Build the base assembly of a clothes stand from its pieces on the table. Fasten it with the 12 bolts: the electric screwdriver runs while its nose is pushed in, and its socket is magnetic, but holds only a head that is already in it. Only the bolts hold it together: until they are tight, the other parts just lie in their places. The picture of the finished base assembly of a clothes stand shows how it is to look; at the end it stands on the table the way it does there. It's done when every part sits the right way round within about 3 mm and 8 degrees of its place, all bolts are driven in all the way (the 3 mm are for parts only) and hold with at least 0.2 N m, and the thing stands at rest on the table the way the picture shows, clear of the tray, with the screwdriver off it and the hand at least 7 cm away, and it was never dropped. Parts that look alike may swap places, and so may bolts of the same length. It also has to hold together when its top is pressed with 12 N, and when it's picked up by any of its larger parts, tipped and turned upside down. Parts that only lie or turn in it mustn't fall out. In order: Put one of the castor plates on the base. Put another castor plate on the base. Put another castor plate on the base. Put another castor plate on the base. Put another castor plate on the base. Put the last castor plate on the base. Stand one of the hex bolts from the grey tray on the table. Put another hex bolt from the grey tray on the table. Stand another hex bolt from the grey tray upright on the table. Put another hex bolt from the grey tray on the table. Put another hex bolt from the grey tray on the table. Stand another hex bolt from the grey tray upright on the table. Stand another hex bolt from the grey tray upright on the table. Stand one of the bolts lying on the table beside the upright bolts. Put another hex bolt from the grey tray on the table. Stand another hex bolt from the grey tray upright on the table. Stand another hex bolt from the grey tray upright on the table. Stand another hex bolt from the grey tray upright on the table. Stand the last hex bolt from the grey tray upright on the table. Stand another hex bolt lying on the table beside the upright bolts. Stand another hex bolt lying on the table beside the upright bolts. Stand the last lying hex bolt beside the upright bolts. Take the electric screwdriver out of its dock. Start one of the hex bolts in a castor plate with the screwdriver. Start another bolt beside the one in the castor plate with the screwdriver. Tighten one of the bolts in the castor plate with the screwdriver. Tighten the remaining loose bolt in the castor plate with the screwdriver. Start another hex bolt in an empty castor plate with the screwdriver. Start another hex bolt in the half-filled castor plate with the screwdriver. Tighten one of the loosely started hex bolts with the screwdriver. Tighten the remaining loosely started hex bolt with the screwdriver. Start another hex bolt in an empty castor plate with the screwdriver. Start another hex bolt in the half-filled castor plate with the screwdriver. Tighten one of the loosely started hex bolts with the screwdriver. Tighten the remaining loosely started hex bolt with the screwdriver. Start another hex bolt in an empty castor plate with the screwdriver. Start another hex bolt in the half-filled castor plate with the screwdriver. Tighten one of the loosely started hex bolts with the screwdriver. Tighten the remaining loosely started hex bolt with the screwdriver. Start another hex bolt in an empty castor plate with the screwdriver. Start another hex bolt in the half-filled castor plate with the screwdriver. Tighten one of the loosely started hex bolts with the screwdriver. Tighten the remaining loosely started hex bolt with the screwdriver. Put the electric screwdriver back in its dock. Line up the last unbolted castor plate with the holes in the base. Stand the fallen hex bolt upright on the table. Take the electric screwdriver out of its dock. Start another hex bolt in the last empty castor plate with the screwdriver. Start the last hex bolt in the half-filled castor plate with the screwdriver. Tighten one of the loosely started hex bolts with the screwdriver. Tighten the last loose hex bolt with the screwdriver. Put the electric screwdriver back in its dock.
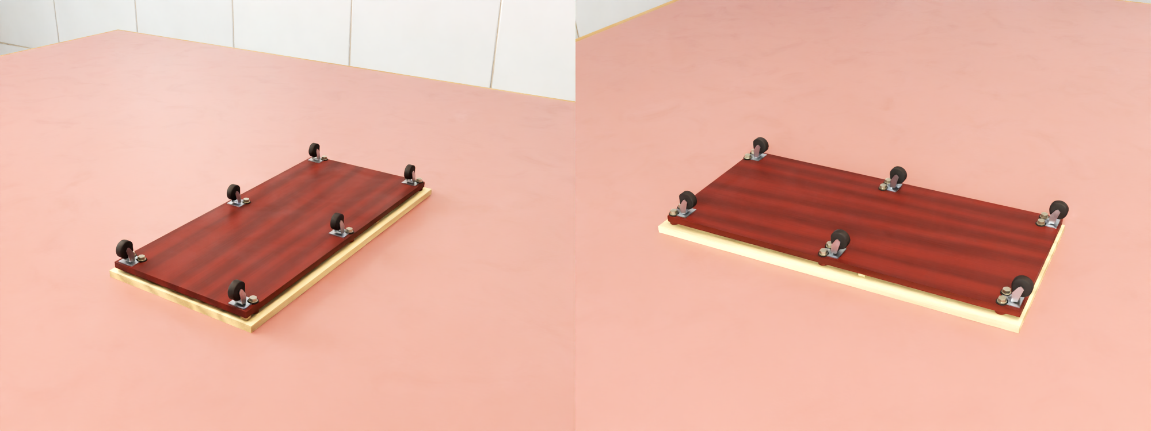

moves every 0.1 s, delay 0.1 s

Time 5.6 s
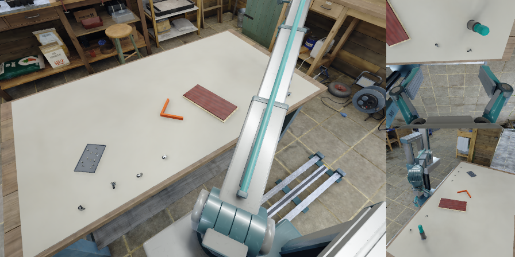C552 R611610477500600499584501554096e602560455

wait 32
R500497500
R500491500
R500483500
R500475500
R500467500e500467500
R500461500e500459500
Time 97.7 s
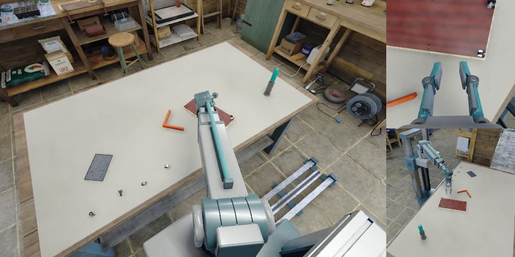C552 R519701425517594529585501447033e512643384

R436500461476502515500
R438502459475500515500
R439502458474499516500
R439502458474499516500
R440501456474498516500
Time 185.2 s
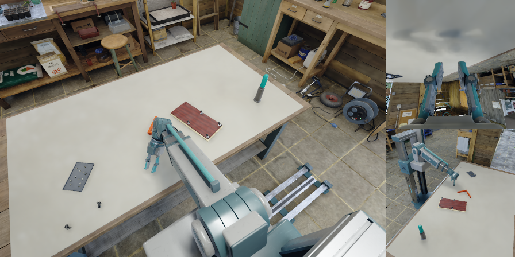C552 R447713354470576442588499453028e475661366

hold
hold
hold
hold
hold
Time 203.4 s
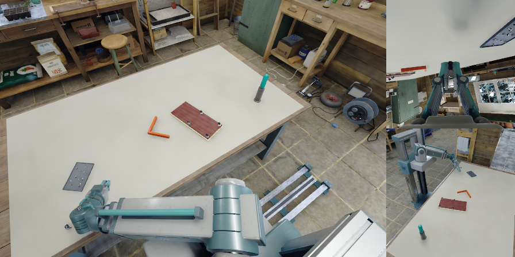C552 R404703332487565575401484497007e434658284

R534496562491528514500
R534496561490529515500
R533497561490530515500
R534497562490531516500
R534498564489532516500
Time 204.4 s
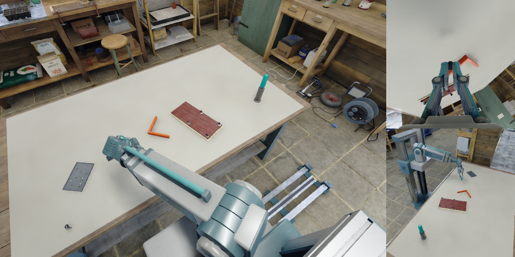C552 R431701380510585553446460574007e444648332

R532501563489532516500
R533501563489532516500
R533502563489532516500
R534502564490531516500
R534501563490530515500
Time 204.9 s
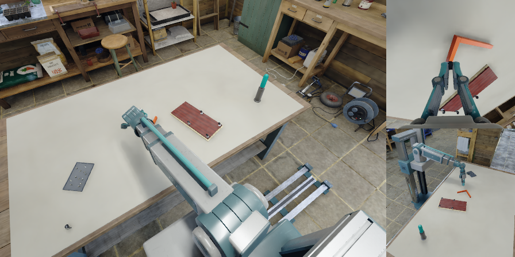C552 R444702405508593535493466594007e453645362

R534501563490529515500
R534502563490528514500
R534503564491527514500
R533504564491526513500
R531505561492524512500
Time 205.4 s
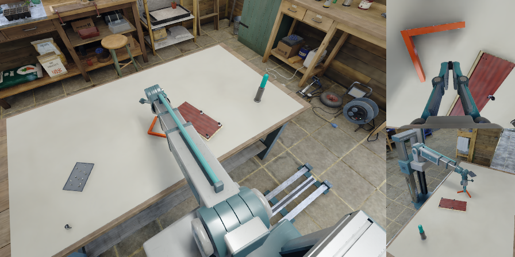C552 R457703430500598520535482592007e466643393

R528507558492522511500
R525512550494519510500
R521518541495516508500
R516523529496512506500
R510524518498508504500
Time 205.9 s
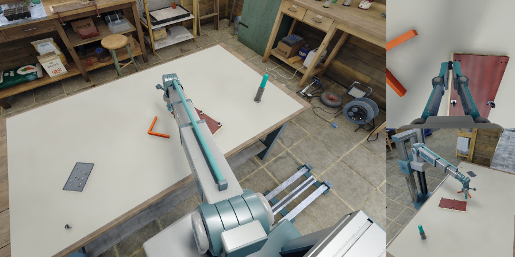C552 R467707450490599512561497579007e479646418

R505518509
R502510504
R500504501
hold
R500501500499500500500
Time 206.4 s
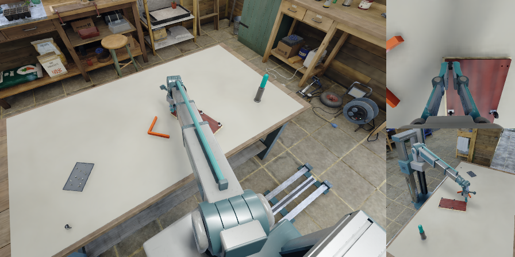C552 R469713454488599511565499576007e482652423

hold
hold
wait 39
R500501500
R500505499501500501500
R501508498
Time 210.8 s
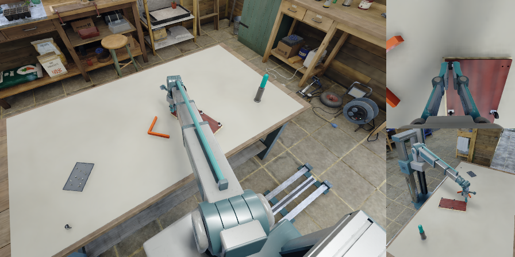C552 R469713453488599510565500576007e482652424

R501507497
R501504498
hold
hold
hold
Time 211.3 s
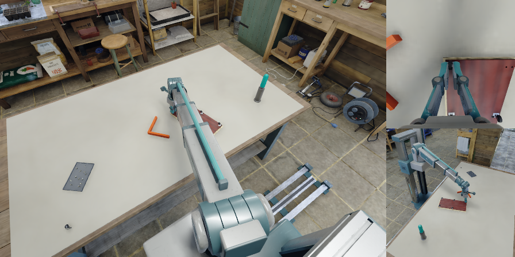C552 R469715453487599511565500576007e483654423

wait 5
R500501500
R500503500
R500505500
R500506500
R500505500
R500500500
hold
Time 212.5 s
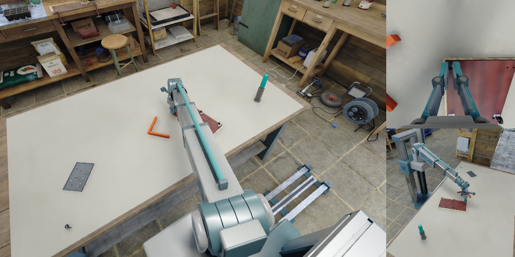C552 R469716453487599511565500576007e483655423

hold
hold
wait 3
R500500500500500500514
R500500500500500500511
hold
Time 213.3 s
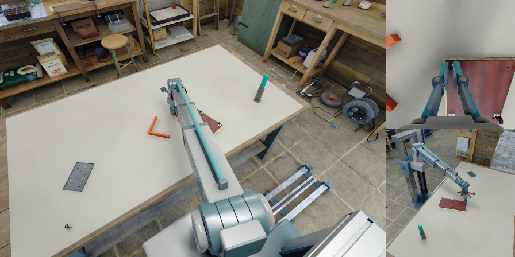C552 R469716453487599511565500576011e483655423

hold
R500500500500500500507
R500498500
R500496500
R500492500
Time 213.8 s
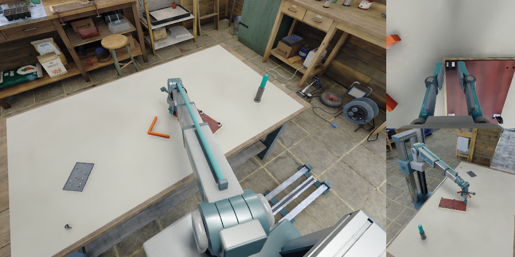C552 R469716453487599511565500576023e483655423

R500488500
R500489500
R500492500
hold
hold
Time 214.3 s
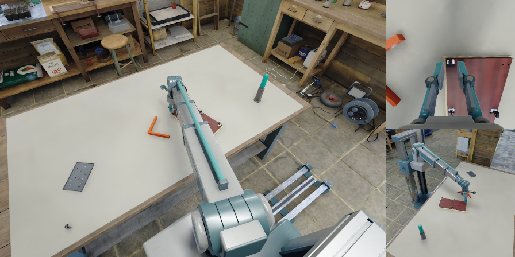C552 R469712453487599511565500576024e483652422

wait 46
R500499500
R498491497
R496482492
R488475481500501500500
R480474468499502499500
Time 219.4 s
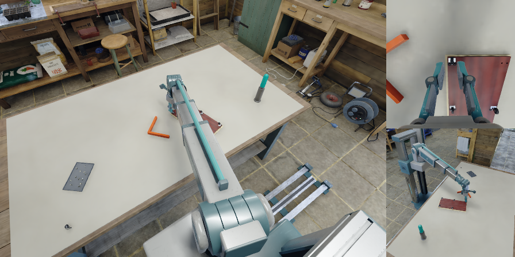C552 R468709451487599511565500576024e483650422

R471479456
R466485447499502499504
R463491442499502499500
R463495440499503499500
R461497440498503499500
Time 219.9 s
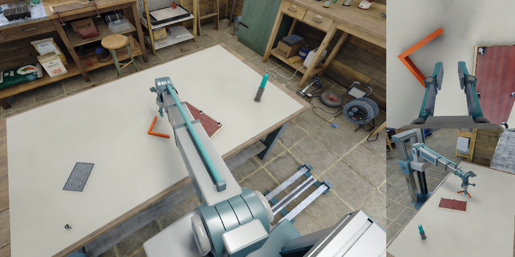C552 R457702434489599511567500574028e474643406

R461498440498503499500
R461497441498503499500
R462498441498503499500
R461498441498503499500
R461500441498503499500
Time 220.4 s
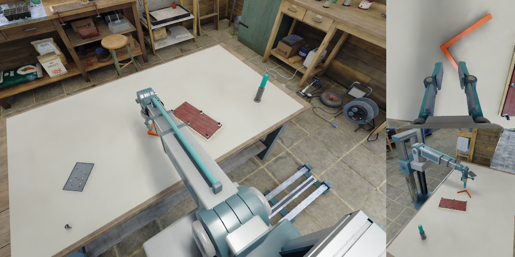C552 R442701410491599509570499571028e460641385

R460500441498503499500
R461500440498504499500
R460500439
R460500438498504499500
R460500439498503499500
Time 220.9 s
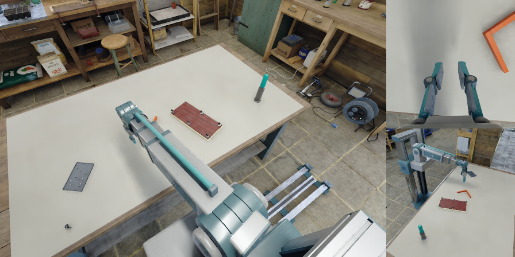C552 R426701387494599508574499568028e447641365

R460501440497504499500
R461502440
R461503439498504499500
R462502439498504499500
R462500440498504499500
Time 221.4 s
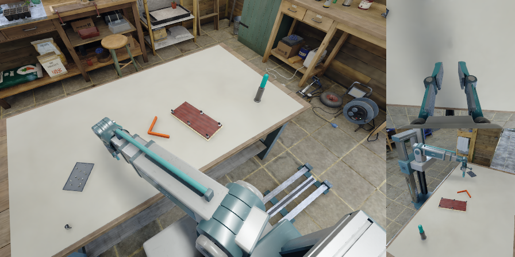C552 R410702363496600506577499564028e434641346

R462499441497503499500
R462499441497503499500
R461500440498503499500
R460502440498503499500
R460503439498503499500
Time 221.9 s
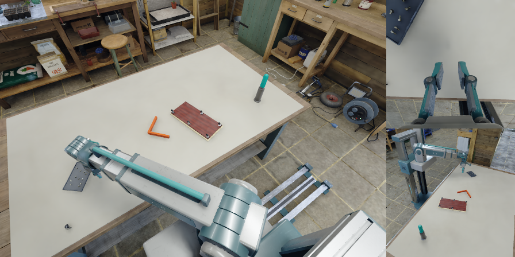C552 R395701340498600504580499560028e420641328

R460503439498503499500
R461502439498503500500
R462502438498503500500
R462503438498503500500
R462505439498503499500
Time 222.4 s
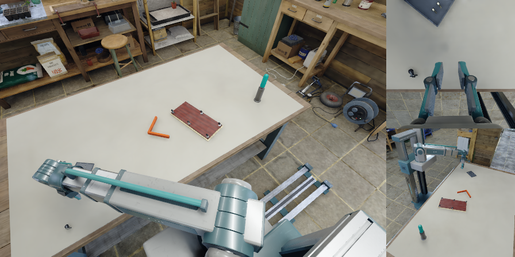C552 R379702316499600503582499557028e405642310

R463509443498503499500
R466513447
R472520456498502499500
R479525466
R487527479
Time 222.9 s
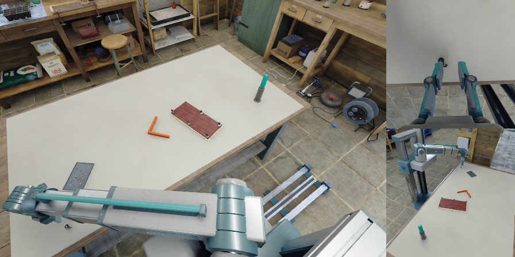C552 R366707295501600501584499554028e391645292

R492526489499501500500
R497519495
hold
hold
hold
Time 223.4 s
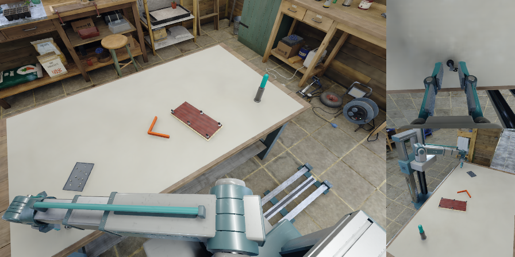C552 R363715291501600500585499553028e387653288

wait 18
R500501500500500500493
R499503500
R499505500
R499506501
R500506501
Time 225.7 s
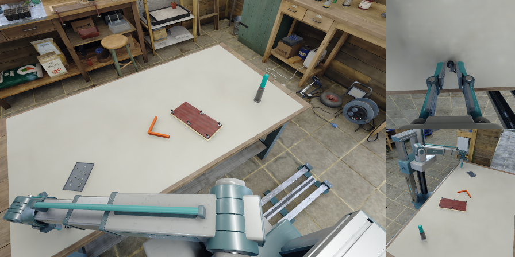C552 R363716291501600500585499553020e387654288

R500506501
R499506500500501500500
R499506500
R499507501
R499507501
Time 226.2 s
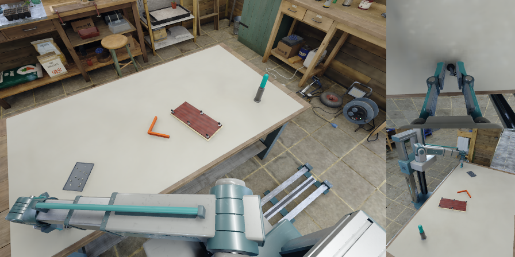C552 R363719291501600500585499552021e387656288

R499506501
R500504501
R500503500
R501503500
R500503500
